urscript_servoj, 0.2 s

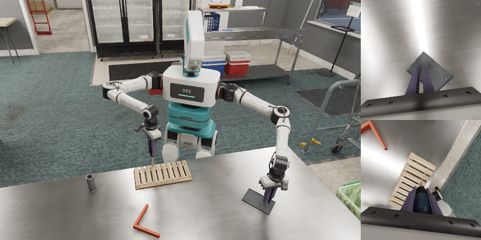R joints 97 33 -96 106 -85 86 113, 428 -110 153, 0 0 -100, -64 -77 -1, 30. L joints 76 70 -91 72 -90 74 31, 465 530 30, 1 0 -100, 48 -88 0, 10. Torso joints 337. Base. Camera 1360 302 1035, -80 -22 -55, -28 96 3
servoj([1.6897, 0.5713, -1.6783, 1.8504, -1.4870, 1.5006, 1.9702]) # right
rq_move(195) # right
servoj([1.3223, 1.2142, -1.5943, 1.2597, -1.5735, 1.2937, 0.5434]) # left
rq_move(234) # left
set_torso([0.337])
set_base([0.000, 0.000, 0.0000])

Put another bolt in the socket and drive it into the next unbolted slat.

servoj([1.6879, 0.5714, -1.6792, 1.8510, -1.4892, 1.4992, 1.9711]) # right
rq_move(255) # right
servoj([1.3125, 1.2028, -1.5984, 1.2457, -1.5759, 1.2917, 0.5507]) # left
set_base([0.000, 0.000, 0.0003])
